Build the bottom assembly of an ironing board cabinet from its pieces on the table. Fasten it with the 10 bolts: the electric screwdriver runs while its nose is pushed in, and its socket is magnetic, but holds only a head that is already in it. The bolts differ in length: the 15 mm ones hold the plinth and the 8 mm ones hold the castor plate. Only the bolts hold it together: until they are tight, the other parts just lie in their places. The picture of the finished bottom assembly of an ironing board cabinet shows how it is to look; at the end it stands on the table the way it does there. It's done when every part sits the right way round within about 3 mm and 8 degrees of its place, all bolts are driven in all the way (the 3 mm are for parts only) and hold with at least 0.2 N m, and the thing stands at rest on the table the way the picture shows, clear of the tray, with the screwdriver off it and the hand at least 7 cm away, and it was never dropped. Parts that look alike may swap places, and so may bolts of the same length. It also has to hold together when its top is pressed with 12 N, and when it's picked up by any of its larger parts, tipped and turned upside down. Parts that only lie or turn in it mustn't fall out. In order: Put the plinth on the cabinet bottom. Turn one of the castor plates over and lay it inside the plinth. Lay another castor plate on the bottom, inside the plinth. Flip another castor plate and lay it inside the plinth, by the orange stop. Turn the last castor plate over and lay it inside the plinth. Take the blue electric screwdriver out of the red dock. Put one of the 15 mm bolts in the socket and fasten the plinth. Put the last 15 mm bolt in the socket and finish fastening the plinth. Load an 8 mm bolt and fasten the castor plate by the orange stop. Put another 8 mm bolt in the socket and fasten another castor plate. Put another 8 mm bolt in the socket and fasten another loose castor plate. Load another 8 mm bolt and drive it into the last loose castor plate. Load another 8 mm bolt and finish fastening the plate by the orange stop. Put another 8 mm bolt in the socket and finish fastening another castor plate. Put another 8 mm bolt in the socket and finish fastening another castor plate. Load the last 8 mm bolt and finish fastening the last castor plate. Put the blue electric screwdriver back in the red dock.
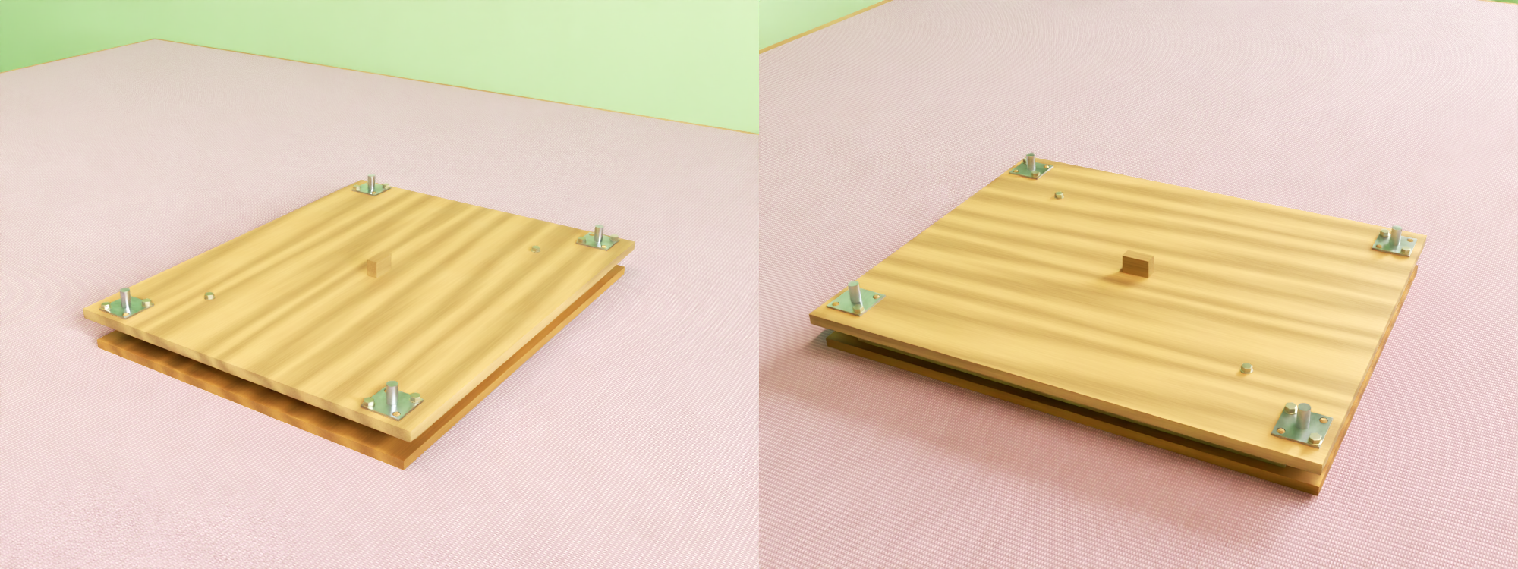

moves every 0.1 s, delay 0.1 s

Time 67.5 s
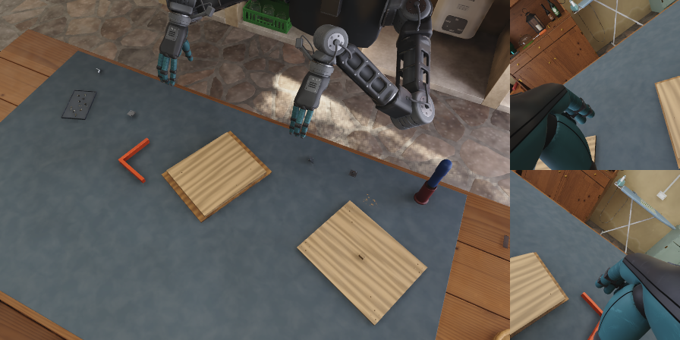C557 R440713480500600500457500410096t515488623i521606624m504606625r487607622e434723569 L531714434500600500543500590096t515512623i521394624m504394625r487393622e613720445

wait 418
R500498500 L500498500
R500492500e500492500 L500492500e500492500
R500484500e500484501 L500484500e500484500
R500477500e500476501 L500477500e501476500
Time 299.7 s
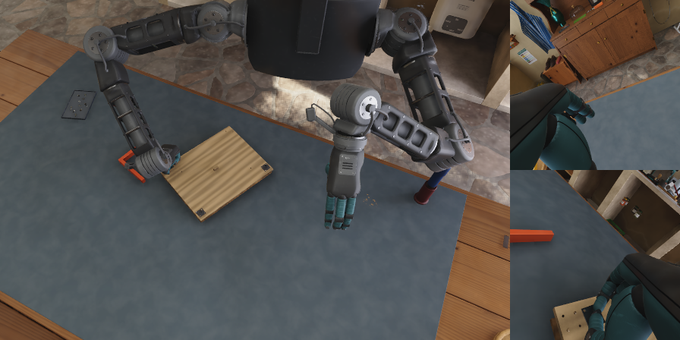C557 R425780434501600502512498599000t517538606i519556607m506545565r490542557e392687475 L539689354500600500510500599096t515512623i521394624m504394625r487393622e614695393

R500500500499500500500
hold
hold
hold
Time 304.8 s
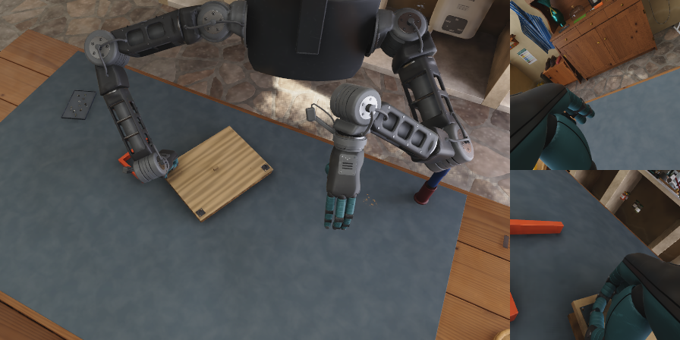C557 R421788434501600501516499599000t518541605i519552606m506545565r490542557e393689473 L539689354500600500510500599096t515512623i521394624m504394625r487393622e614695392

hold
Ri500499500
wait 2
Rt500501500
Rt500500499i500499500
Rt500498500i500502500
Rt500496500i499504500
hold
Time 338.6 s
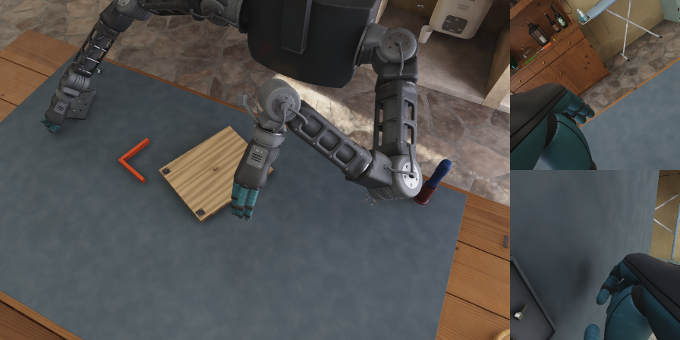C557 R303786492429565527484522404016t517525606i517569608m506544574r490540566e402690533 L494689360500600500543500590096t515512623i521394624m504394625r487393622e578695371

R499499530493532501500
R501499530492533501500
R504501531492533502500
R506500532493533502500e506508506
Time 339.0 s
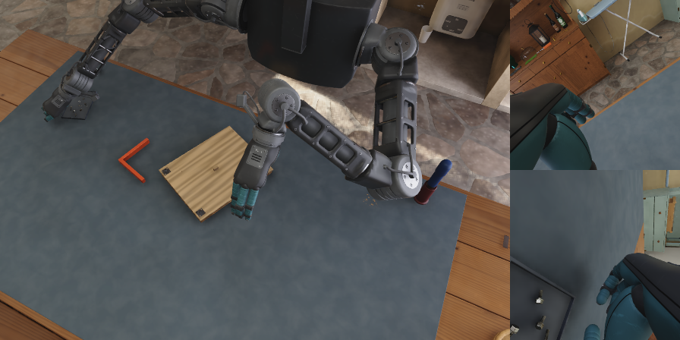C557 R304787506446569549443513419016t517525606i517569608m506544574r490540566e406695538 L494689360500600500543500590096t515512623i521394624m504394625r487393622e578695371

R509500533493533502500
R510498534493532503500
R514499538494533503500
R517499540495533503500
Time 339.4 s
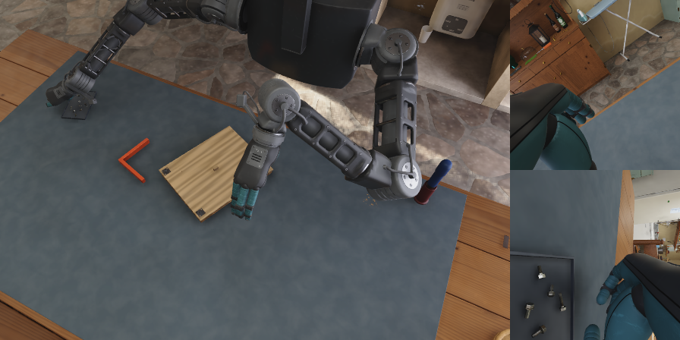C557 R308787520471574561412503453016t517525606i517569608m506544574r490540566e408698541 L494689360500600500543500590096t515512623i521394624m504394625r487393622e578695371

R518498542496533503500
R519498544498533503500
R521499546499532502500e505504503
R524500547499530500500
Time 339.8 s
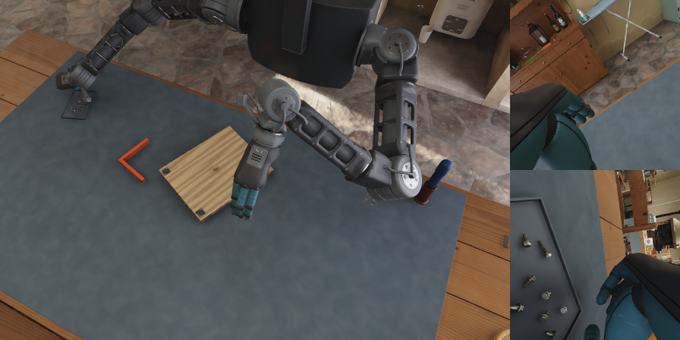C557 R317786538498577564400498500016t517525606i517569608m506544574r490540566e412701544 L494689360500600500543500590096t515512623i521394624m504394625r487393622e578695371

R524500546500527499500
R523501541500523498500
R519501533500517498500
R513500523501511498500
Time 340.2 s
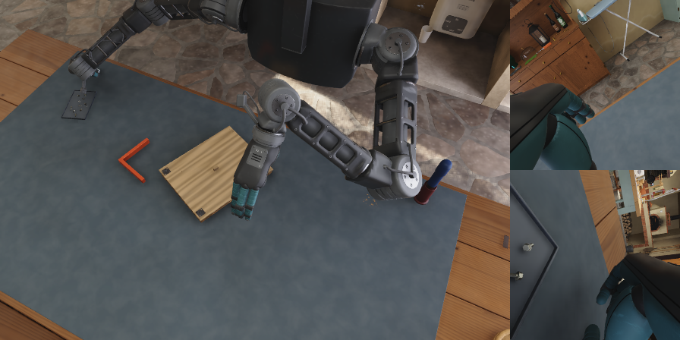C557 R327786556523578559407498538016t517525606i517569608m506544574r490540566e414703546 L494690360500600500543500590096t515512623i521394624m504394625r487393622e578695371

R507499512501506498500
R503499504
hold
R500500500
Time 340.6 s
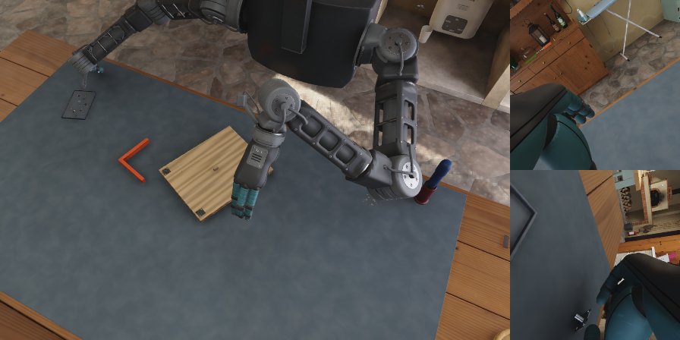C557 R332786562531577556412500548016t517525606i517569608m506544574r490540566e415703547 L494689360500600500543500590096t515512623i521394624m504394625r487393622e578695371

hold
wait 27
R499502500
R498508499500501500500
R498513498499502500500
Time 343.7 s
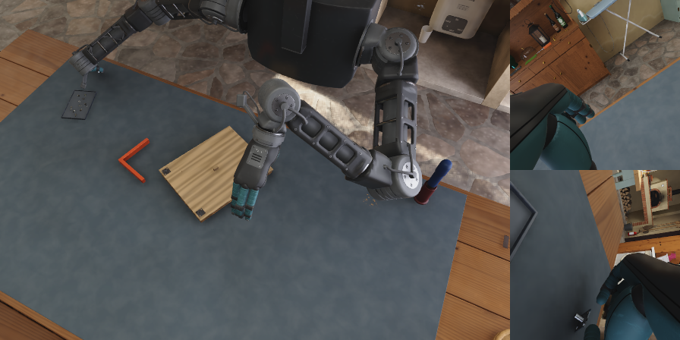C557 R331787562531577556412500548016t517525606i517569608m506544574r490540566e415703547 L494689360500600500543500590096t515512623i521394624m504394625r487393622e578695371

R500513500
R502510504
R504507507
R503505506500500501500
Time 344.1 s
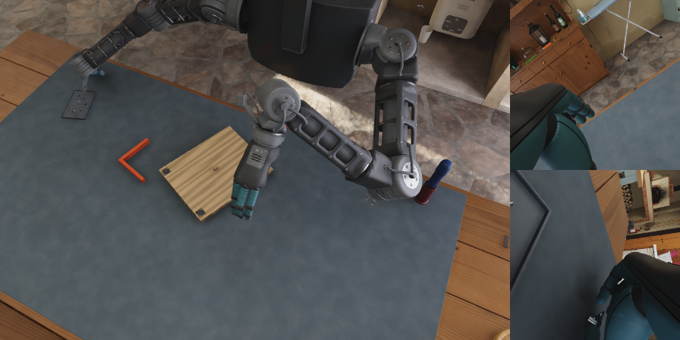C557 R331791562532577555413501549016t517525606i517569608m506544574r490540566e414707543 L494689360500600500543500590096t515512623i521394624m504394625r487393622e578695371

R502503504
hold
hold
hold
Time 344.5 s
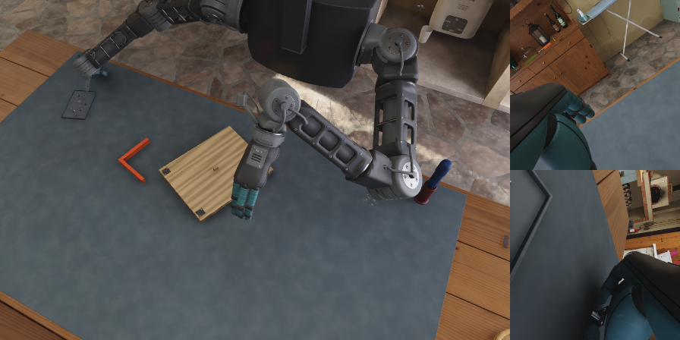C557 R332793564531577555413500549016t517525606i517569608m506544574r490540566e415707544 L494689360500600500543500590096t515512623i521394624m504394625r487393622e578695371

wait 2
R499500499
R499501499t500502500i500497500
Ri500498499r500500499
Rt500503499i500497498m500500497r500500497
R500501500t500503499i500497499
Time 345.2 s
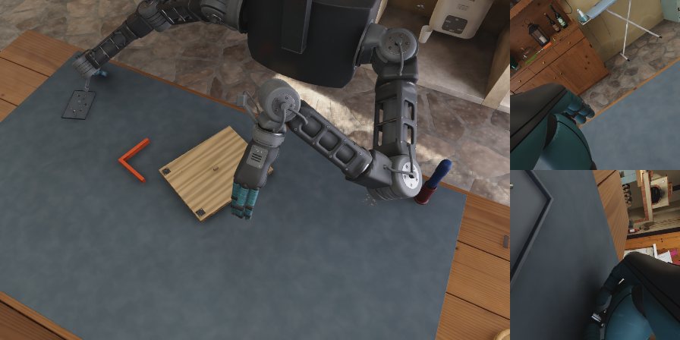C557 R332793564531577555413500549014t517526606i517567608m506544574r490540566e415707544 L494689360500600500543500590096t515512623i521394624m504394625r487393622e578695371

Rm500500497r500500497
R500501500m500500497r500500497
Rt500501500i500499500m500500497r500500497
Rt500502500i500498500m500500497r500501498
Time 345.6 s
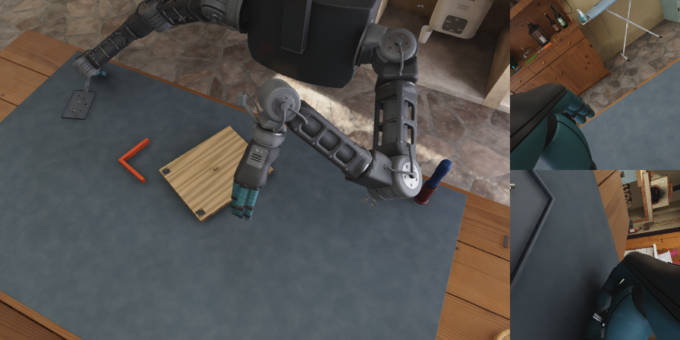C557 R332793564531577555413500549010t517529605i518564607m506544570r490541561e415707543 L494689360500600500543500590096t515512623i521394624m504394625r487393622e578695371

Rr500501498
Rt500502500i500498500m500500498
R501501500i500498500
Rt501502500i500498500
hold
Rt500502500i500498500
Rt500502500
Ri500498500
Ri500498500
Rt500501500i500498500
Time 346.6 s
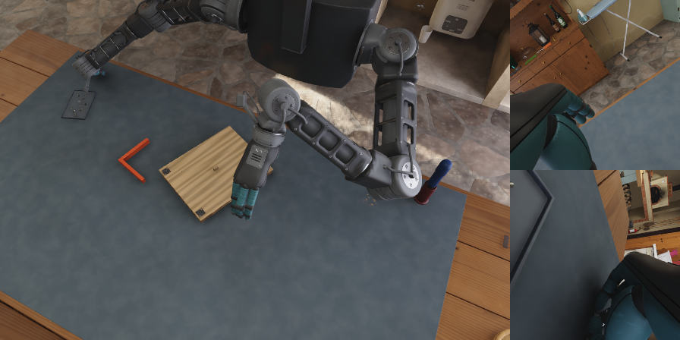C557 R332793564531577555413500549002t518534605i518560607m506544566r490542559e415708544 L494689360500600500543500590096t515512623i521394624m504394625r487393622e578695371

Rt500501500i500498500
Rt500501500i500498500
Rt500501500
Ri500498500
Rt500501500
R501501499i500498499
Rt500501499i500498499
hold
Rt500501500i500498500
hold
Re513523495
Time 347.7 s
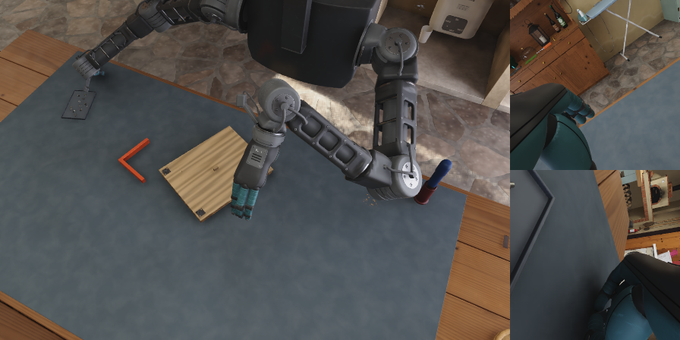C557 R332793564531577555413500549000t517537605i519558606m506544566r490542559e415708544 L494689360500600500543500590096t515512623i521394624m504394625r487393622e578695371

R501500500499500500500t500501500i500498500
R504499501492501503500
R501494502485500508500
R500494503480500511500t500501500i500498500
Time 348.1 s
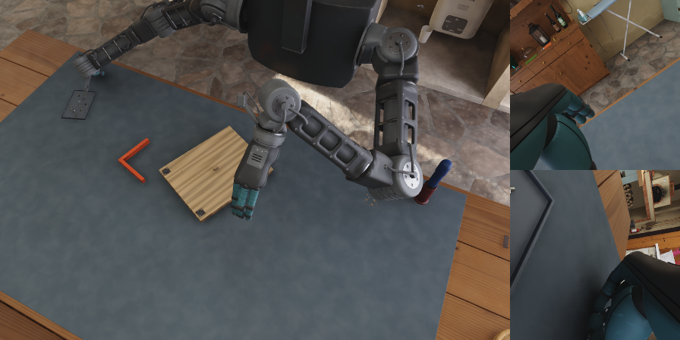C557 R332793563530580551413501549000t518538605i519556607m506544566r490542559e419713544 L494689359500600500543500590096t515512623i521394624m504394625r487393622e578695371

R501496502478500513500
R501497501477500513500t500502500
R501497502476500513500i500499500
R500498503476500514500i500499500
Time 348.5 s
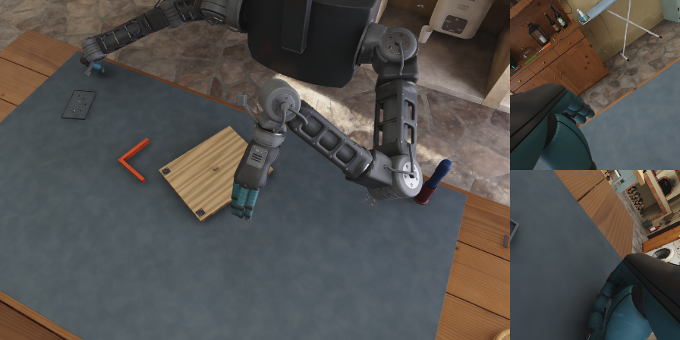C557 R332792563515596524413501549000t518539605i519555607m506544566r490542559e431713556 L494689360500600500543500590096t515512623i521394624m504394625r487393622e578695371

R501499502476501514500t500501500i500498500
R501500501476500513500i500498499
R501500501477500513500t500502499e521506507
R500500502477500513500
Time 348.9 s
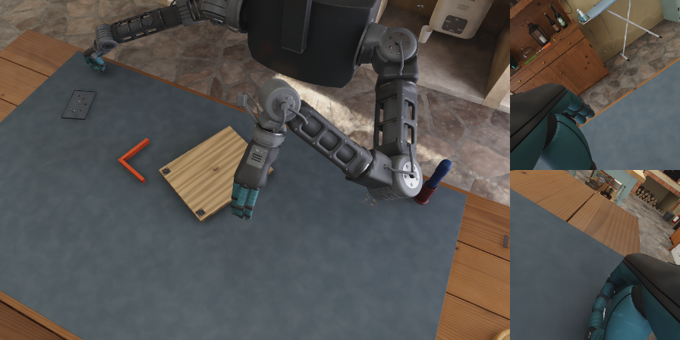C557 R331791562495599490413501549000t518540605i519553607m506544566r490542559e442717560 L494689360500600500543500590096t515512623i521394624m504394625r487393622e578695371

R501500501476500513500t500502500
R501501501476500514500
R501502502478501513500
R500503501482501510500i500498500
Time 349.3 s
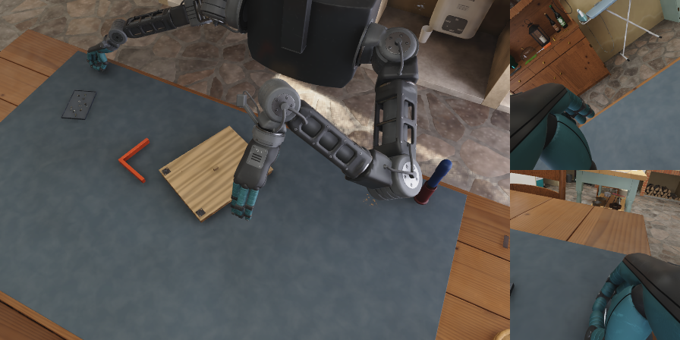C557 R331790562477588459413501549000t518541605i519553607m506544566r490542559e449719562 L494689360500600500543500590096t515512623i521394624m504394625r487393622e578695371

R500503499487500507500
R500502498493500504500
R500501499498500502500
Rt500500499i500500499m500500502r500500502
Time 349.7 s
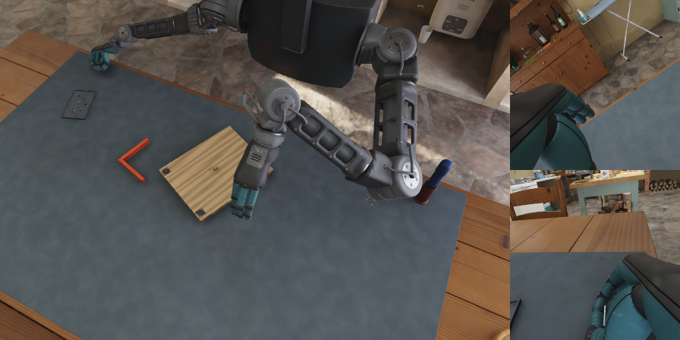C557 R330791562468576443413500550000t518541606i519553607m506544566r490542559e450725557 L494689360500600500543500590096t515512623i521394624m504394625r487393622e578695371

Rt500497500i500503500m500498504r500499505
R500500500t500496501i499504501m500500507r500499506
Rt500496501r500499505
Rm500501504
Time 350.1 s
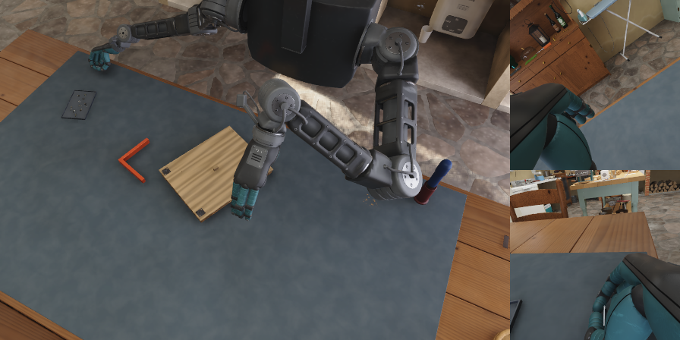C557 R330791562467575443413500550000t518539606i519556608m506542570r490541564e450725556 L494689360500600500543500590096t515512623i521394624m504394625r487393622e578695371

Rt500496500i500504499
Ri500503499
hold
hold
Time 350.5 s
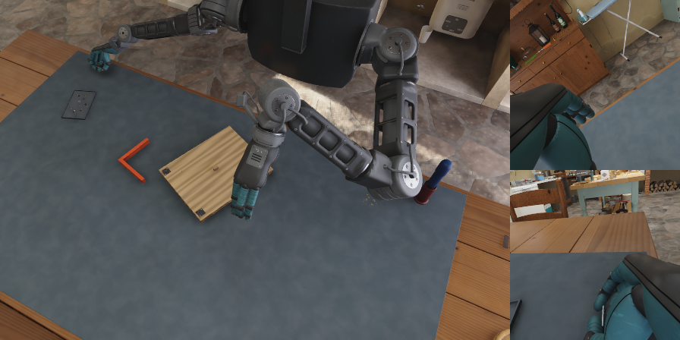C557 R330791562467575443413500550002t517534606i518560607m506543574r490540566e450725556 L494689360500600500543500590096t515512623i521394624m504394625r487393622e578695371

Rt500497500i499503500
hold
hold
hold
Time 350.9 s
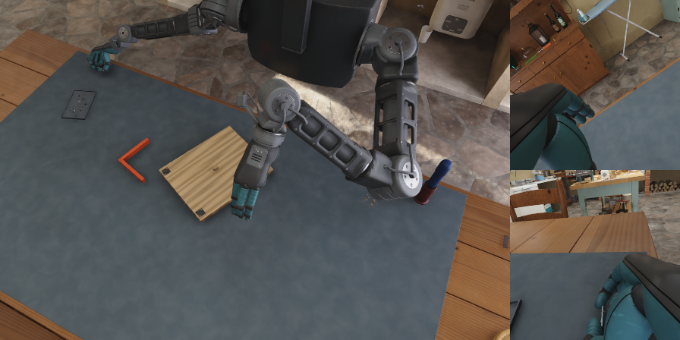C557 R330791562467575443413500550006t517532606i518562607m506543574r490540566e450725556 L494689360500600500543500590096t515512623i521394624m504394625r487393622e578695371

hold
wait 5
R500499500
R500493500501500499500
R501487501503500498500
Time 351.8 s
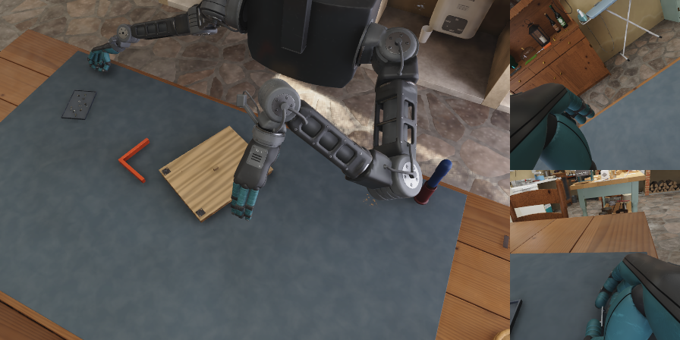C557 R330791562467575443413500550007t517531606i518563607m506543574r490540566e450725556 L494689360500600500543500590096t515512623i521394624m504394625r487393622e578695371

R502487503511500494500
R503492505518500490500
R502496505522499487500
R502500505524500486500
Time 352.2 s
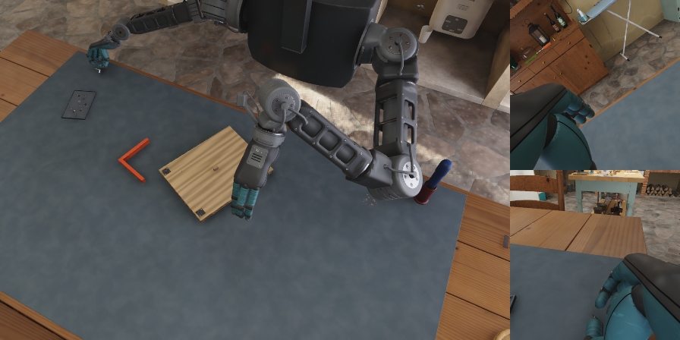C557 R332787564476587458413500550007t517531606i518563607m506543574r490540566e450716564 L494690360500600500543500590096t515512623i521394624m504394625r487393622e578695371

R503501505525500486500e489497498
R503501505524500487500
R502500504520500489500
R501500504515500492500
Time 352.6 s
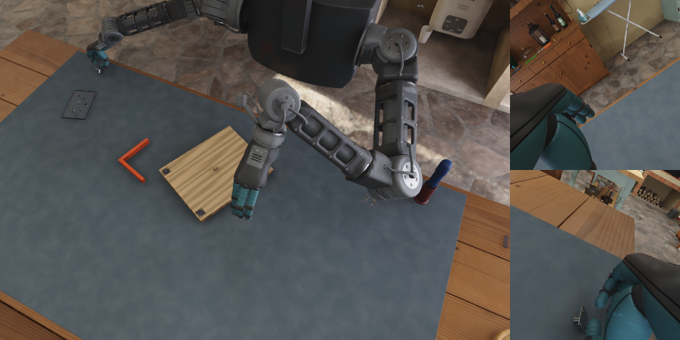C557 R334788567496600493413500549007t517531606i518563607m506543574r490540566e444712565 L494689360500600500543500590096t515512623i521394624m504394625r487393622e578695371

R501500503508500496500
hold
R501501500
hold
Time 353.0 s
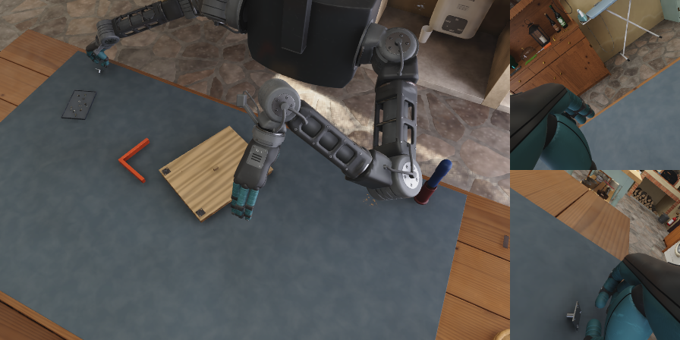C557 R334788568500600500413500549007t517531606i518563607m506543574r490540566e443711565 L494689360500600500543500590096t515512623i521394624m504394625r487393622e578695371

hold
hold
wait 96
R499500499502499502500t500498500i500502500
R495500497505494507500
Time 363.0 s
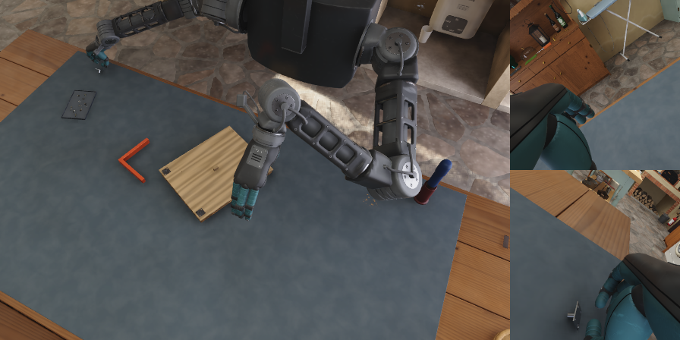C557 R334788568500600500413500549007t517531606i518563607m506543574r490540566e443711565 L494689360500600500543500590096t515512623i521394624m504394625r487393622e578695371

R492500494510490511500t500496500i500503500
R491500492517489511500
R491500490523491508500t499496500i499504500
R493500489526495503500
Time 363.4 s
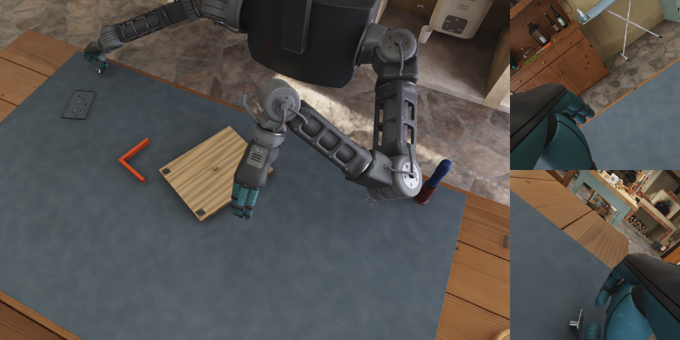C557 R331788567487598513409483538012t517527606i518566607m506543574r490540566e445714564 L494690360500600500543500590096t515512623i521394624m504394625r487393622e578695371

R496499489527500497500t500498500
R499498490525505491500
R501497491522507485500
R502498493516506480500
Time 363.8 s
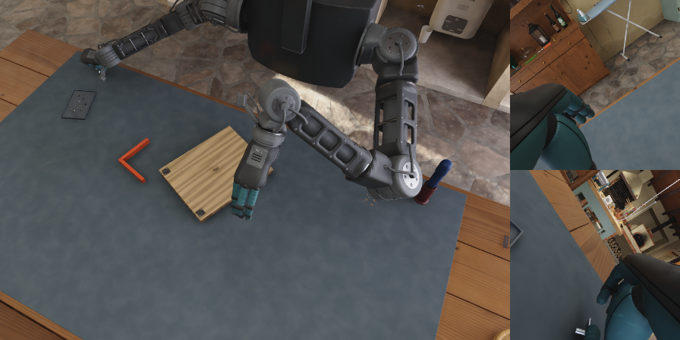C557 R329787563490587547408474528016t517525606i517569608m506543574r490540566e440718558 L494689360500600500543500590096t515512623i521394624m504394625r487393622e578695371

R502498494510504478500
R502499497504503482500
R502499498501501488500
R501500499500500494500
